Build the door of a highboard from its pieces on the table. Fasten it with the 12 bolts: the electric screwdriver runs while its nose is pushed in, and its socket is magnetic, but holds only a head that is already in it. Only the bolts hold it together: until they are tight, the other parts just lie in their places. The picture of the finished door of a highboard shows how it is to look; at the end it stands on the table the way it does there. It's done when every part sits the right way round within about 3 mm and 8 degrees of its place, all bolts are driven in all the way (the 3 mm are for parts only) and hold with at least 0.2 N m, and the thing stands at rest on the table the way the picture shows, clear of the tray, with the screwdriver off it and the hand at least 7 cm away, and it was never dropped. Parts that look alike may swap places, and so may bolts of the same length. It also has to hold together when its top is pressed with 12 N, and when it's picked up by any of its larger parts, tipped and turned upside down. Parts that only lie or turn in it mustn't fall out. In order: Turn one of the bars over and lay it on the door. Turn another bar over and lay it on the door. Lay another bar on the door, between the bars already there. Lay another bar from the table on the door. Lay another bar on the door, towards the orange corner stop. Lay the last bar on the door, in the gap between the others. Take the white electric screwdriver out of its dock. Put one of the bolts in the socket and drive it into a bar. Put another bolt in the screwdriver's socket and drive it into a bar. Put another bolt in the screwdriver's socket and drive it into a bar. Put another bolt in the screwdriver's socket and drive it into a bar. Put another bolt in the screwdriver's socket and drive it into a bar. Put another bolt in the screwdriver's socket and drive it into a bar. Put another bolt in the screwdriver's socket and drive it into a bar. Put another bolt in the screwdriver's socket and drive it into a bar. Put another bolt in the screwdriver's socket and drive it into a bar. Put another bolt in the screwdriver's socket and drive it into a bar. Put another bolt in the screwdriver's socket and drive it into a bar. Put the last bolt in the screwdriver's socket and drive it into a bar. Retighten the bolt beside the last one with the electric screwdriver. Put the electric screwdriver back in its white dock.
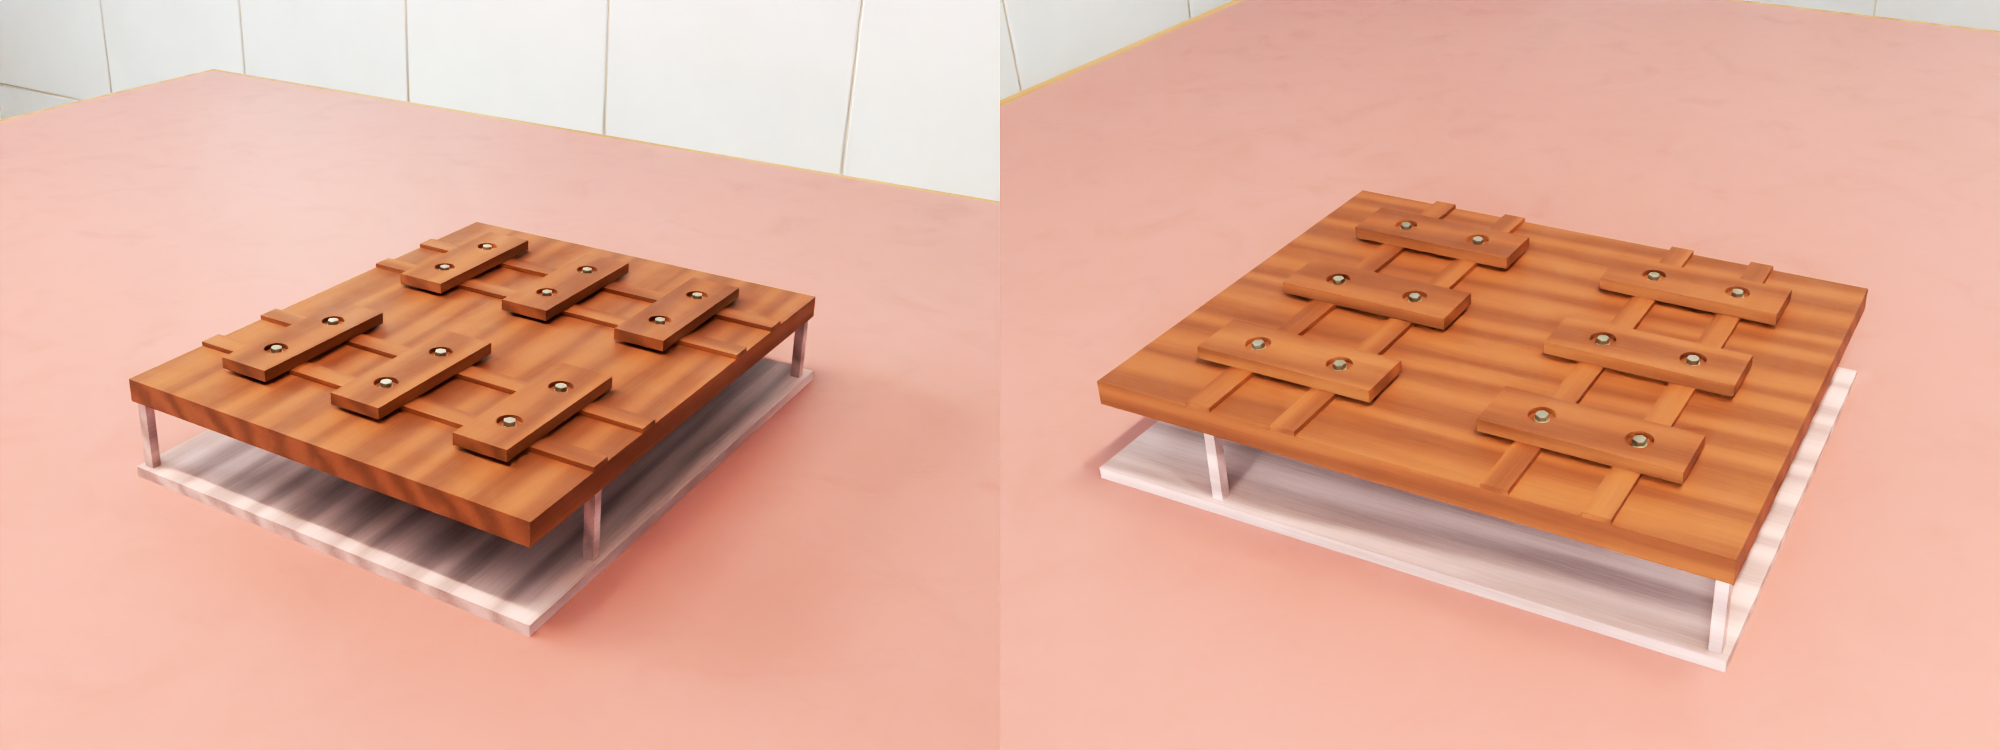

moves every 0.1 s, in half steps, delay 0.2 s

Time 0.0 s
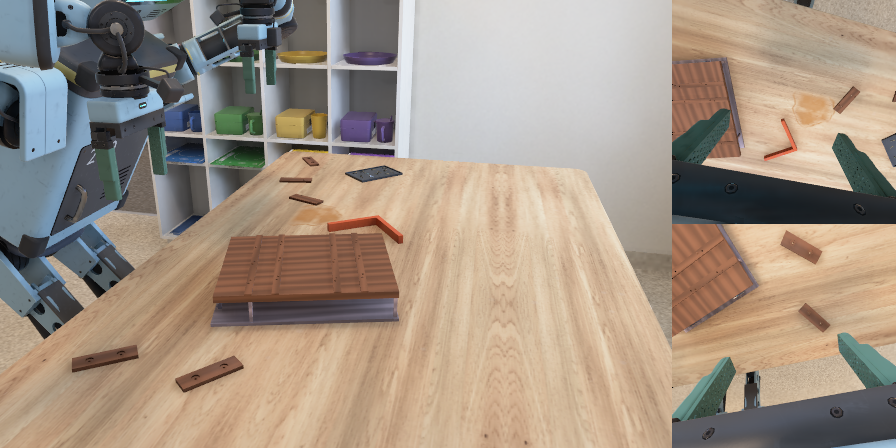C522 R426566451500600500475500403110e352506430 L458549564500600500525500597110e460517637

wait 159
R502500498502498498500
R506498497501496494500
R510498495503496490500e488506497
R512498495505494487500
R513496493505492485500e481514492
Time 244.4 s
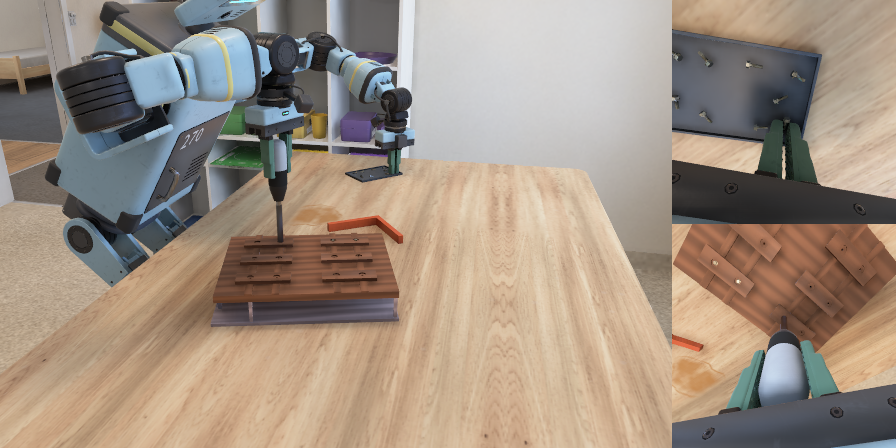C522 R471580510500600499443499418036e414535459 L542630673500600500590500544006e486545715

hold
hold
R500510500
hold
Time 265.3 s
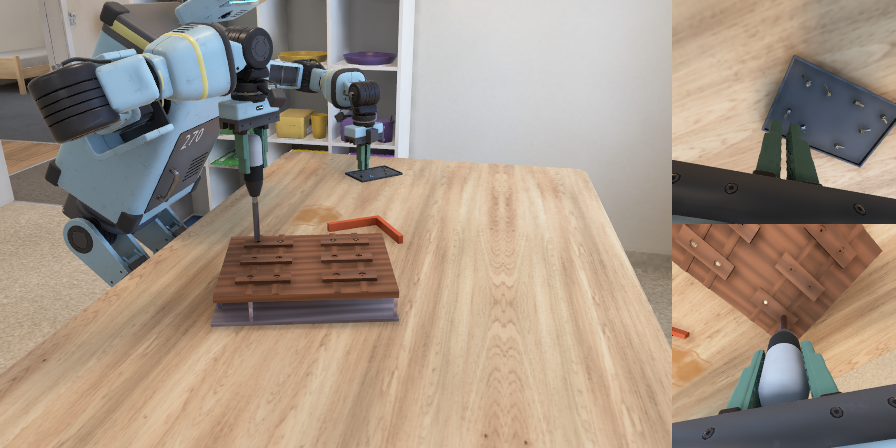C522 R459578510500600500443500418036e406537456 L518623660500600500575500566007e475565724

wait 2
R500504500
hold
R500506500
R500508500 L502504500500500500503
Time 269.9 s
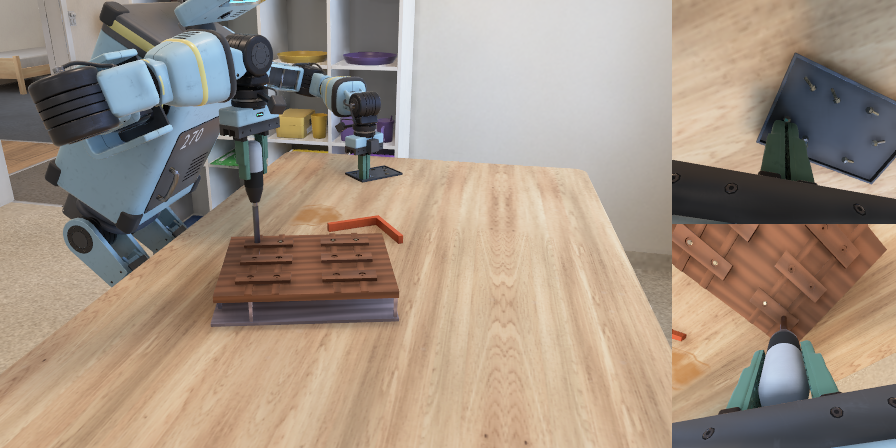C522 R459581510500600499443499418036e406538456 L519631660500600500575500566002e475568723

hold
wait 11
R500506500 L500496498
R500500500 L500484498
R500492500 L502470496498496500500
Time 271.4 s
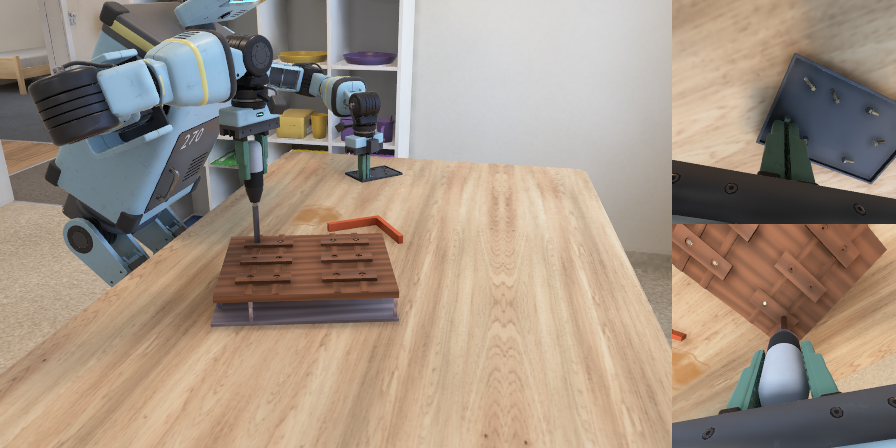C522 R459581510500600499443499418036e406538456 L518630660500600500575500566003e475568723

R500482500 L501462492492488503500
R505474508 L498456480485476508500
R519468524 L494454464475462515500
R535470543 L495454448470452519500
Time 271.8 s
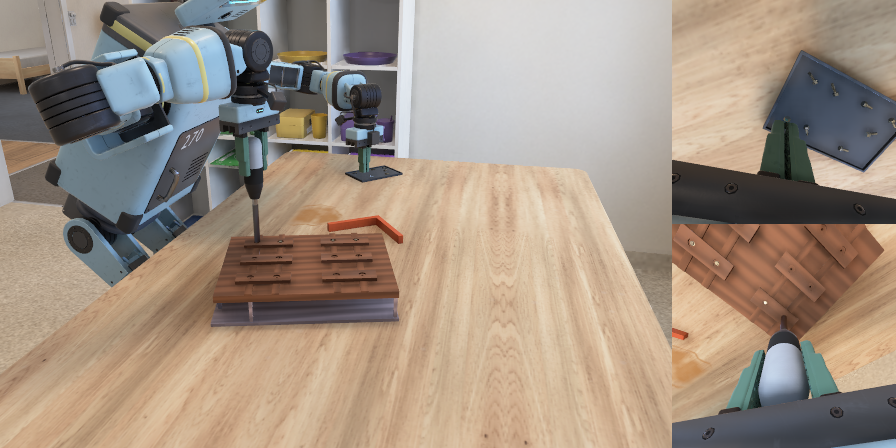C522 R460577510500600500443500418036e407537457 L518622658498600494568506573003e475566724

R550472561e577460530 L493458436466448526500
R562472574 L493464428467446530500
R564470580 L492472422467446534500
R565470582e588462559 L490476419470448537500
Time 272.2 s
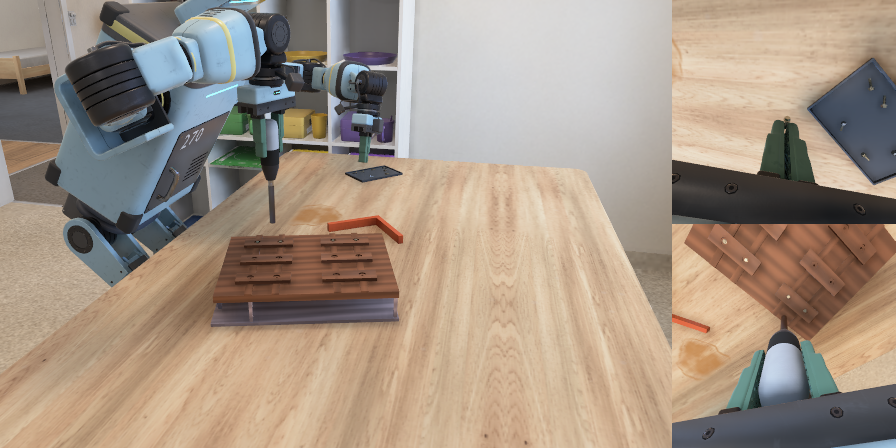C522 R470571523499600499443499418036e423529464 L517613644488594468532535588003e476566723

R565470582 L489478417470450541500
R564468580 L489478415470452545500e516518480
R564468580 L491480414473456549500
R564468580e562472578 L491478414475460551500
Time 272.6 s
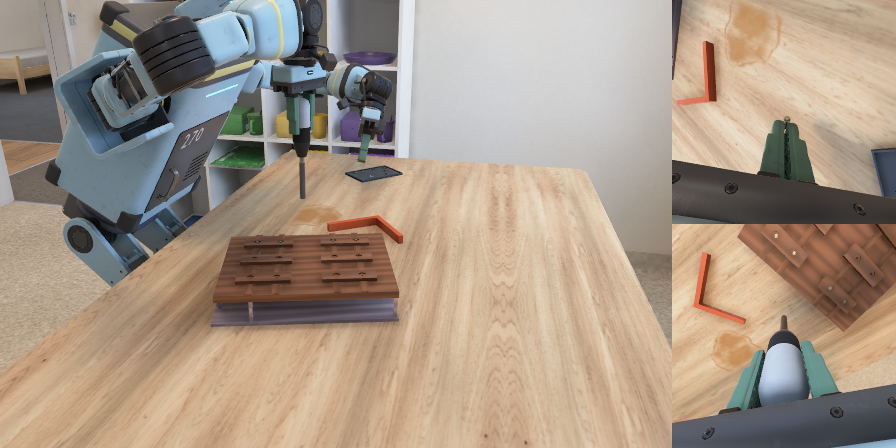C522 R484565541499600500443499418036e442522478 L515608626478578441483556581003e480570719

R564468580 L491478416475462553500
R562468580 L491478416476464557500
R564468580 L491478416478468561500
R564470578e540482592 L491476416478474563500
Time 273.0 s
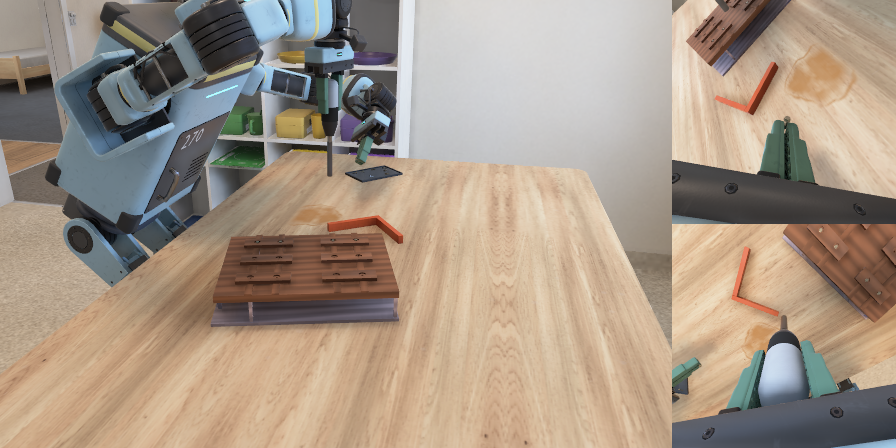C522 R498558559499600499443499418036e456517497 L513603607471554421439553559003e483577712

R559472570 L492476418478478563500
R548474559 L492478422480482562500
R534482541 L493478428482486558500e511538455
R520488522 L494480440485490550500
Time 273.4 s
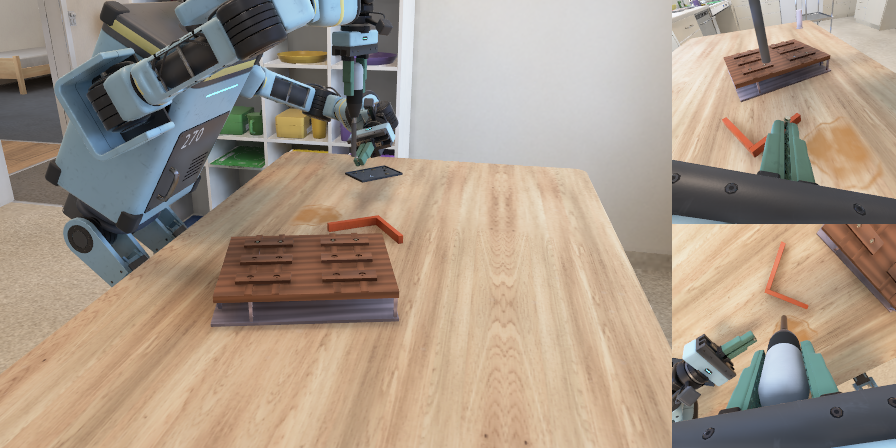C522 R511552575499600500443499418036e463514517 L512598589466525409411523539003e486586702

L496486458490494535500
L498492476494498519500
hold
hold
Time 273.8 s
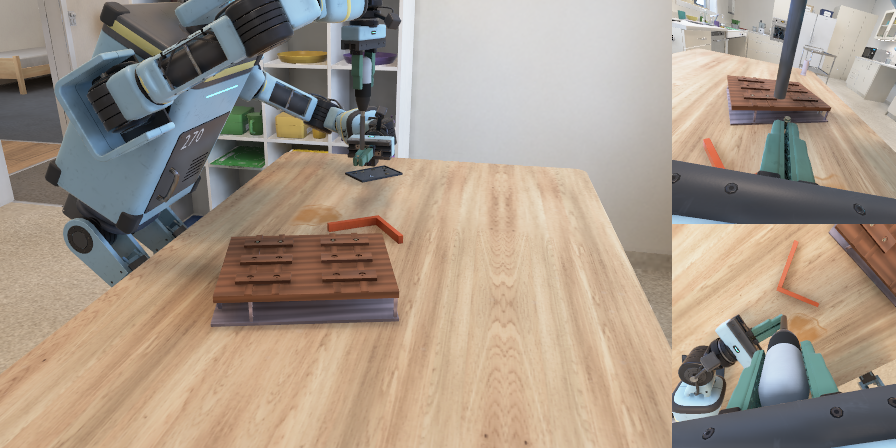C522 R514551578500600500443499418036e464514521 L511594579466508406406500534003e488592695

L500500500500500500500
L500500500
R500498500
hold
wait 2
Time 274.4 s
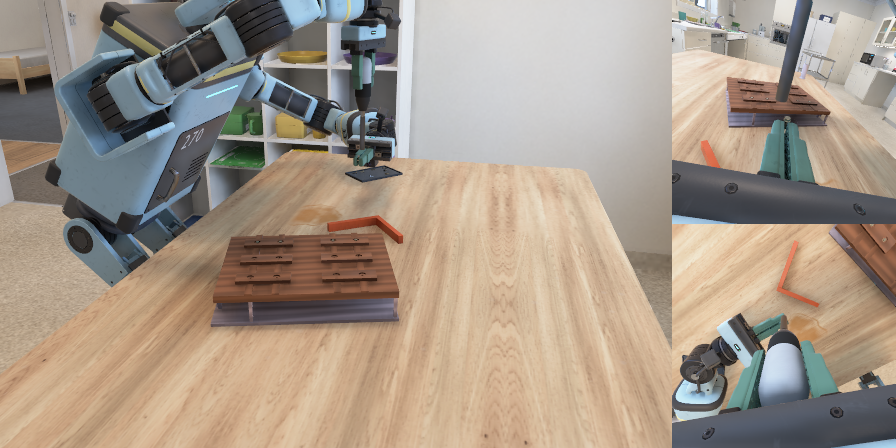C522 R514551578500600500443500418036e464514521 L511594579466507406406500534003e488592695

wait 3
R500498500
hold
hold
R496502502
R492506505
R490508505
R488508505
R492510505
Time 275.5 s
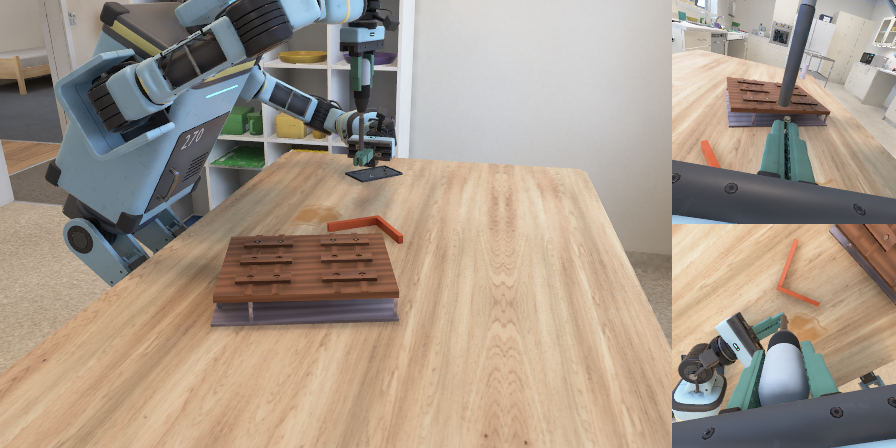C522 R512553579500600500443500418036e465514521 L511594579466507406406500534003e488592695

R496510502
R500510500
R500510500
R500512500
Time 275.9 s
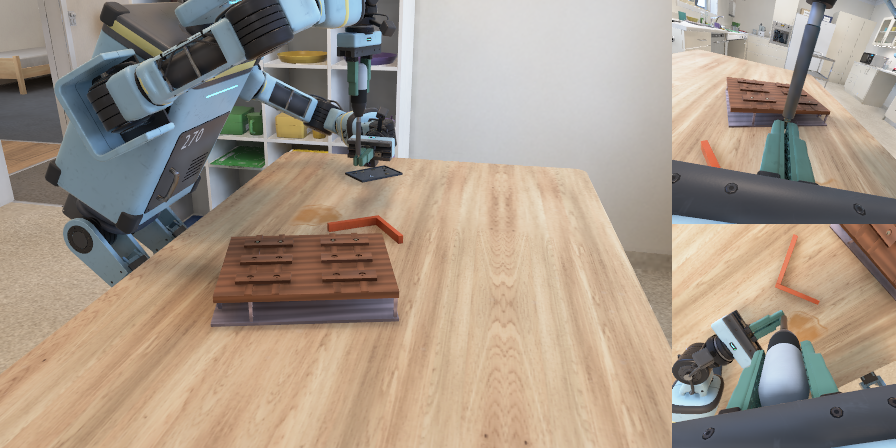C522 R511555579500600500443500418036e465515520 L511595579466508406406500534003e488592695

R500514500
R500512500 L500494500498500500509
hold
hold
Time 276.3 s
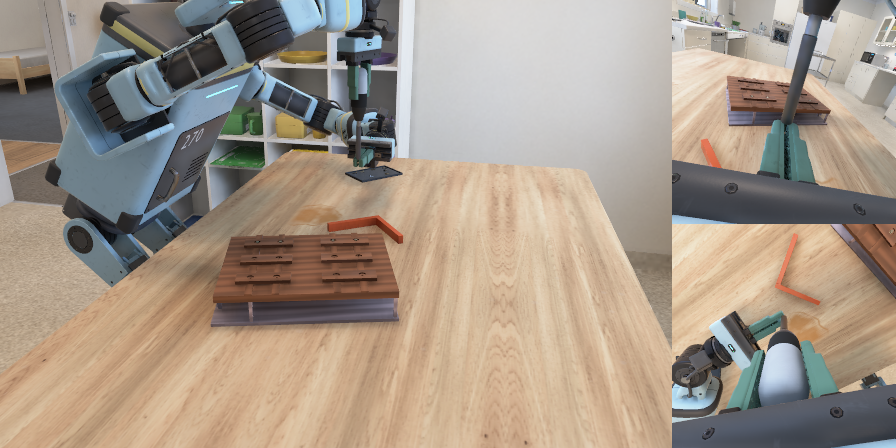C522 R511557579500600500443499418036e465516520 L511595579466508406406500534003e488592695

hold
R500504500
R500502500 L500496500
R500498500 L500500500500500500500
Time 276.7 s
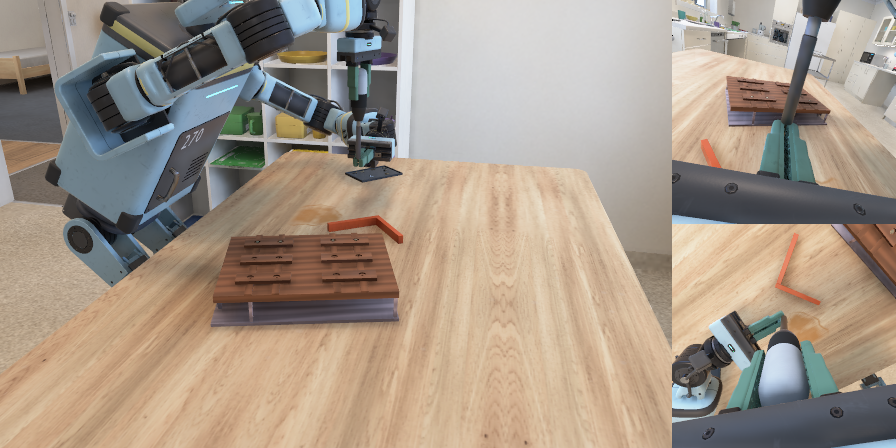C522 R511557579499600499443499418035e465516520 L511595579466508406406500534003e488592695

hold
hold
hold
hold
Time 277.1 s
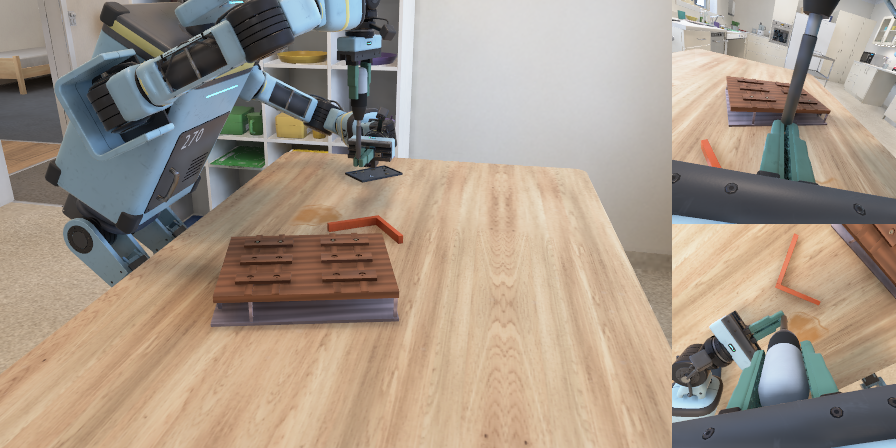C522 R511557579500600500443500418036e465516519 L511595579466508406406500534003e488592695

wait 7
R500498500
R500494500 L500498500500500500515
R498494502
hold
R500496500
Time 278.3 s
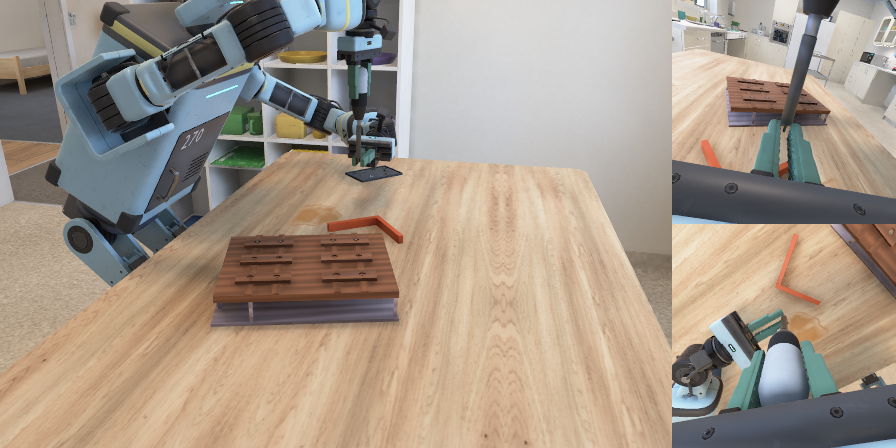C522 R511556579499600500443499418036e465516520 L511594579466508406406500534018e488592695

hold
R500490498 L503502508
R498480498 L506500521
R499480486 L511500533502500498500
R499492466 L512502543506500497497
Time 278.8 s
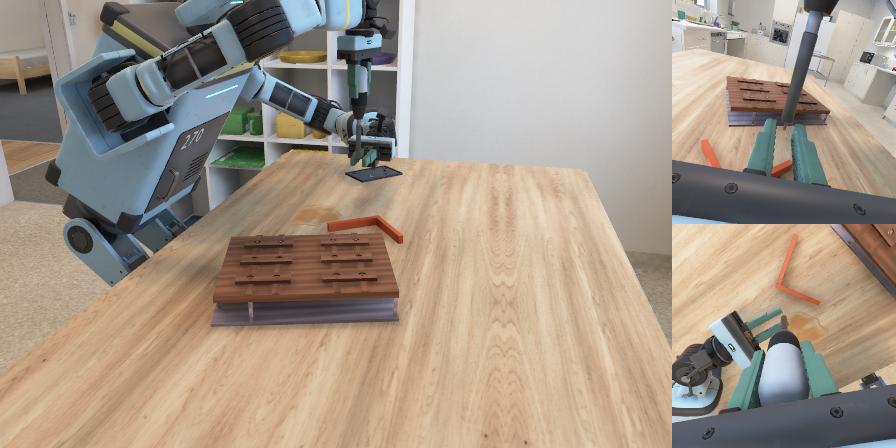C522 R511555579499600500443499418036e465515520 L511595580466508406406500534018e487591696

R498506440 L516508559515500492509
R497516416 L520516574527502485497
R496522402 L523522590534502480496
R495522396e470516421 L526524602540502478500
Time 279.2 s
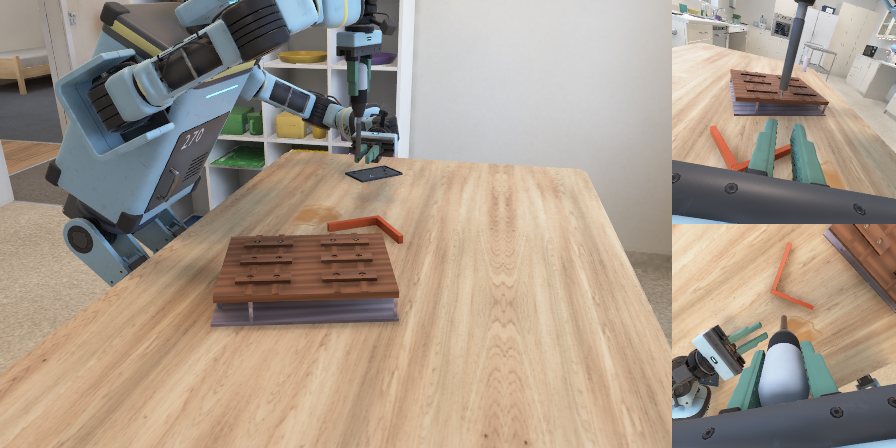C522 R511555569500600500443500418036e462517509 L515596591467517407406501534015e485585705

R495522394 L529524608542504476497
R495522396 L527524608542506478500
R495524396 L527526606542504478497
R495520396e458518440 L529526608542504478500e487456529
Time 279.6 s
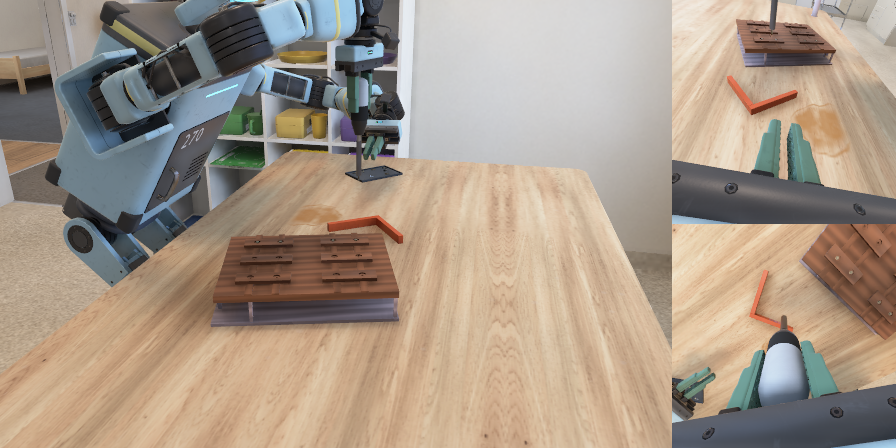C522 R510560546500600500443500418036e455522492 L520601614470549418408507537009e482573715

R495518396 L527526608544506477506
R496518398 L527522608544508479500
R496520400 L527520610542508480500
R496524400 L531520611542508480500
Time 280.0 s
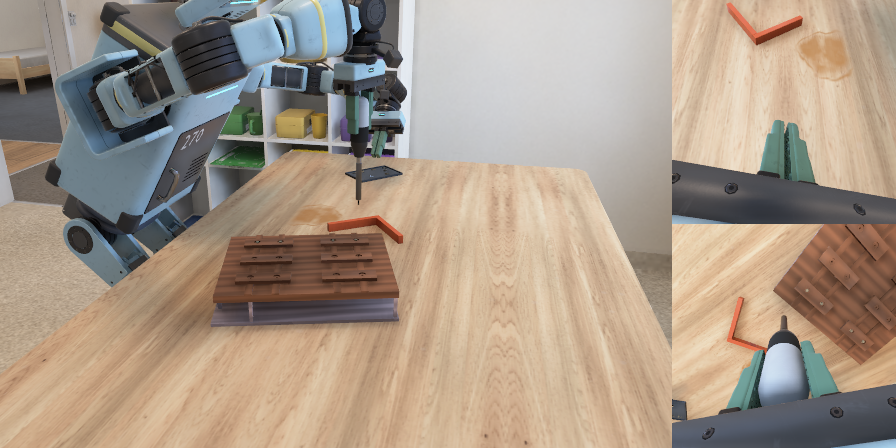C522 R509565523500600500443500418036e446526479 L526607638478577440410509543007e479565721

R496524404e464518465 L529524612544508479500
R497528414 L529532608546508479500
R499526434 L526542598546508481500
R500520458 L523550584543508484500
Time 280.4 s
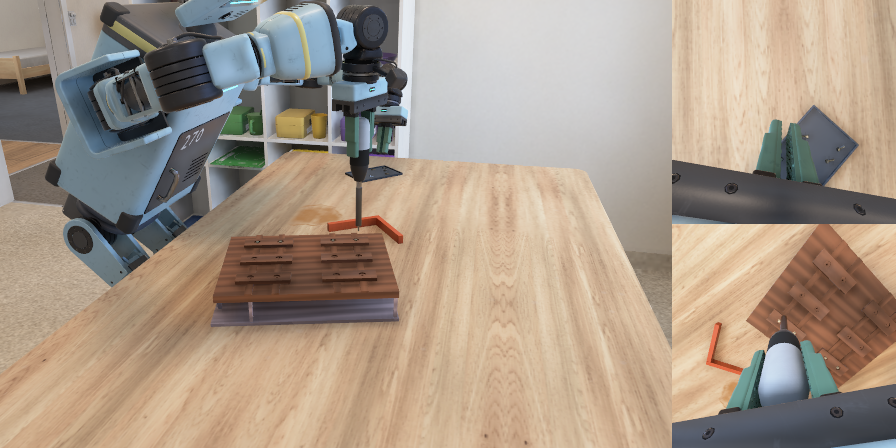C522 R509571502500600500443500418036e438531471 L533612663489594469414507551007e475561724

R500510480 L516546561533506487500
R499502494 L510536535521504492500
L506522516512502495500
L502510504
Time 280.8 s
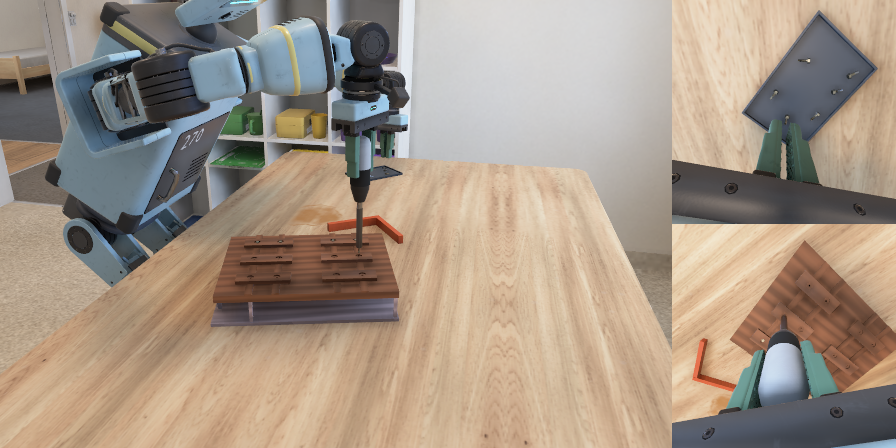C522 R509575493500600500443500418036e437533470 L537621679499600497417501556007e474562725

hold
hold
hold
hold
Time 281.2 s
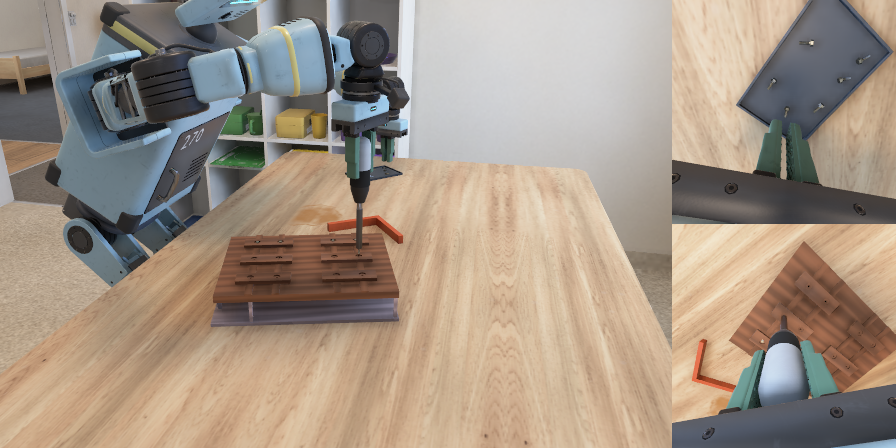C522 R509575493500600500443500418036e437533470 L537623680500600500418500557007e475563725

hold
hold
hold
hold
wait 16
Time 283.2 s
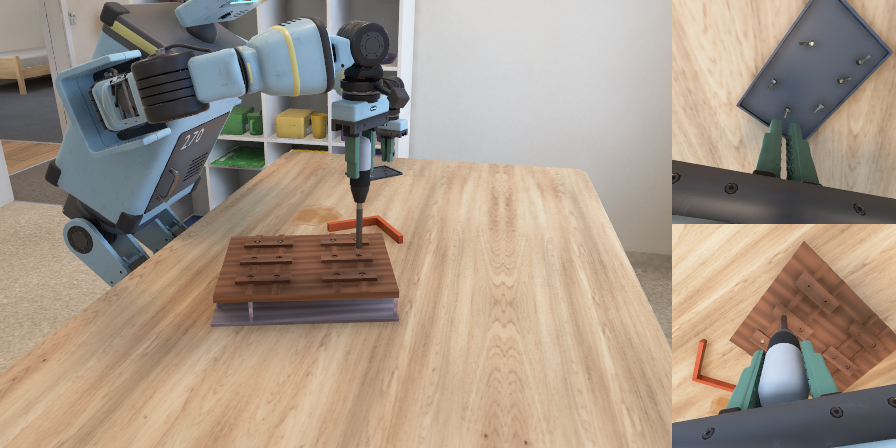C522 R509575493500600500443500418036e437533470 L537623680500600500418500557007e475563725

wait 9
R500500500
R500506500
R498512500
R498512500
R500510500
R500510500
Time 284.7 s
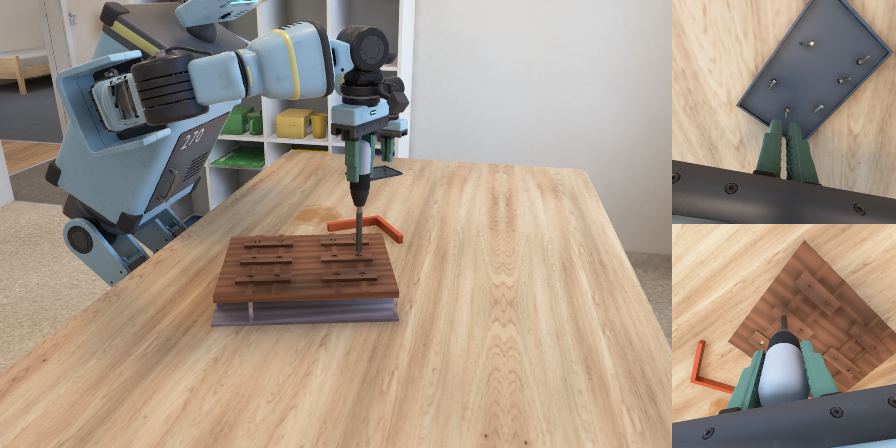C522 R509578493500600500443500418036e436535469 L537623680500600500418500557007e475563725

R500512500
R500514500
R500514500 L500500500
hold
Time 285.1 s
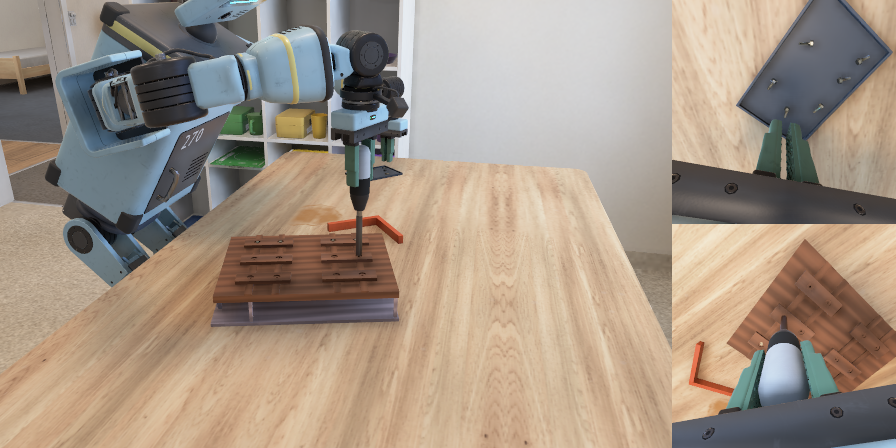C522 R509579493500600500443500418036e436535469 L537623680500600500418500557007e475563725

hold
hold
hold
R500512500e504536496
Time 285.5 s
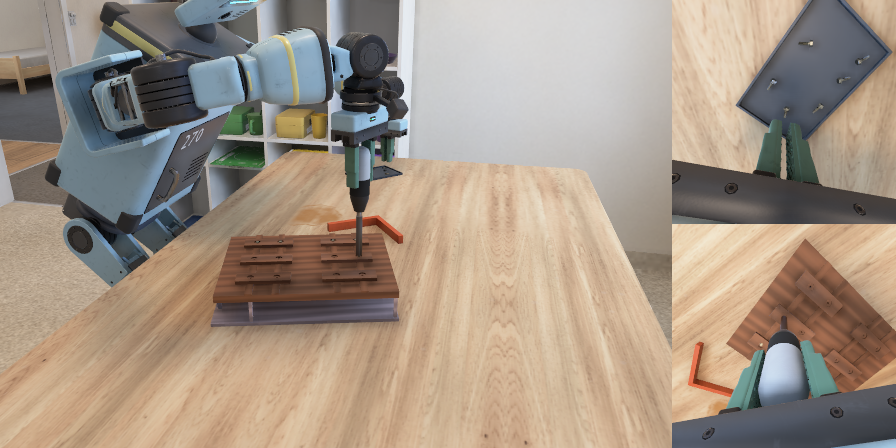C522 R509580493500600500443500418036e436536469 L537623680500600500418500557007e475563725

L500504500
R500512498 L500516500500496500500
L502524500500494500500
L500528500
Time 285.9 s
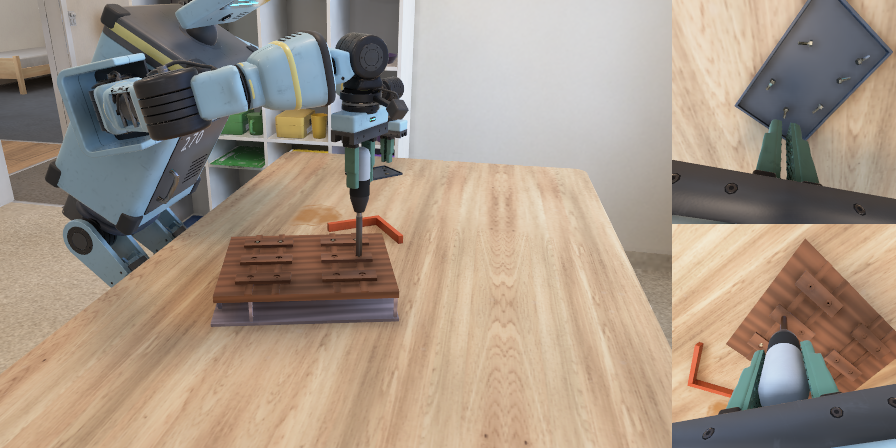C522 R509580493500600500443500418036e437539469 L537625680500600500417500556007e474564725

R500512500 L500522500500498500500
L500516500
R500512500 L502510500
R500514500
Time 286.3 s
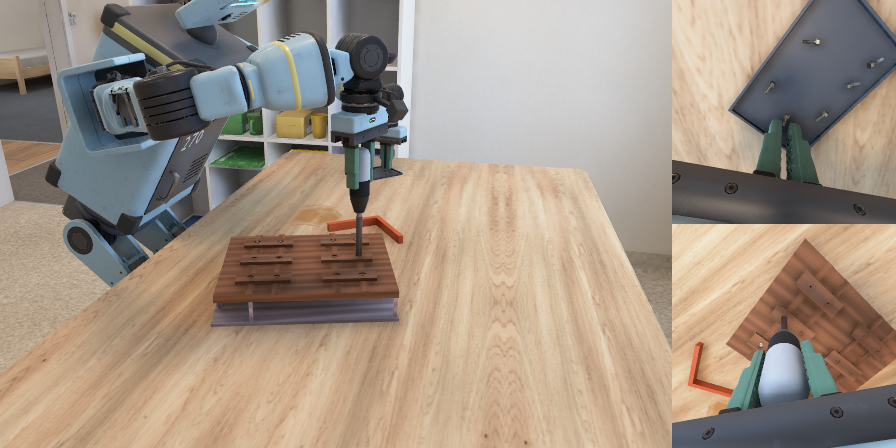C522 R509580493500600500443500418036e437540468 L537629681500600500416500554007e475565725

hold
L500500498
hold
hold
